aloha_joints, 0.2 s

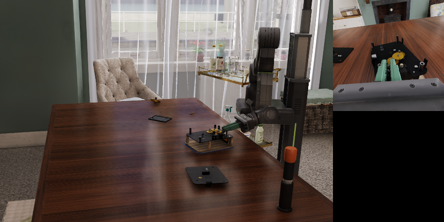R joints -85 64 103 -108 69 -12, 285 526 841, 92 29 -27, 29 -96 -3, 8. Torso joints 435. Base. Camera 437 2220 1403, 7 -96 -27, -100 -8 1
[-1.481, 1.112, 1.791, -1.890, 1.213, -0.206, 0.08, 0.435, 0.000, 0.000, 0.000]

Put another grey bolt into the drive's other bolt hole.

[-1.480, 1.115, 1.790, -1.892, 1.214, -0.202, 0.00, 0.435, 0.000, 0.000, 0.000]
